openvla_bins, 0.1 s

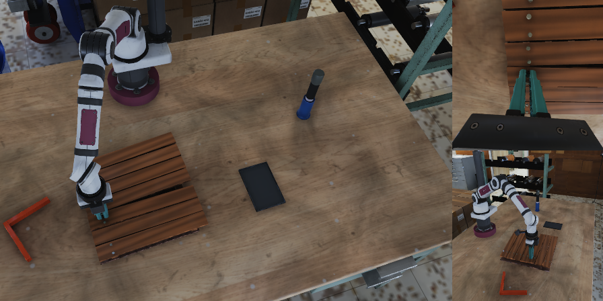R -339 175 1223, -8 52 85, 95 -22 22, 6. Camera 1210, 8 -52 -85

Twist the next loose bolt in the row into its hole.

128 128 128 128 128 128 0
